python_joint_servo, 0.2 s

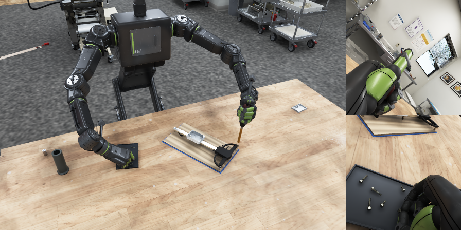R joints 66 34 -71 39 113 -72 -68, 574 -266 -3, -19 9 -98, 43 90 0, 0, tips 19 40 105, 19 54 106, 7 45 63, -10 42 56, -22 41 51. L joints 70 39 -86 54 35 39 134, 693 178 242, 16 -98 12, -97 -18 -15, 0, tips 68 -94 80, 22 -36 72, 5 -30 64, -11 -29 63, -29 -43 74. Torso joints 361. Base. Camera 1404 -378 907, -73 30 -62, 37 93 1
right.servo_j([1.149, 0.598, -1.238, 0.684, 1.980, -1.264, -1.190])
right.gripper.move(0.000)
right.move_thumb(0.019, 0.040, 0.105)
right.move_index(0.019, 0.054, 0.106)
right.move_middle(0.007, 0.045, 0.063)
right.move_ring(-0.010, 0.042, 0.056)
right.move_little(-0.022, 0.041, 0.051)
left.servo_j([1.222, 0.679, -1.493, 0.937, 0.604, 0.672, 2.335])
left.gripper.move(0.000)
left.move_thumb(0.068, -0.094, 0.080)
left.move_index(0.022, -0.036, 0.072)
left.move_middle(0.005, -0.030, 0.064)
left.move_ring(-0.011, -0.029, 0.063)
left.move_little(-0.029, -0.043, 0.074)
torso.move(0.361)
base.move(0.000, 0.000, 0.000)

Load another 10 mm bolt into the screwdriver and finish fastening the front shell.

right.servo_j([1.145, 0.601, -1.238, 0.690, 1.980, -1.262, -1.189])
right.move_thumb(0.019, 0.044, 0.104)
right.move_index(0.020, 0.050, 0.105)
right.move_middle(0.007, 0.044, 0.063)
right.move_ring(-0.011, 0.042, 0.056)
right.move_little(-0.021, 0.041, 0.052)
left.servo_j([1.225, 0.681, -1.496, 0.940, 0.601, 0.669, 2.335])
left.move_thumb(0.065, -0.096, 0.080)
left.move_index(0.022, -0.037, 0.069)
left.move_middle(0.005, -0.033, 0.060)
left.move_ring(-0.011, -0.031, 0.059)
left.move_little(-0.029, -0.043, 0.073)
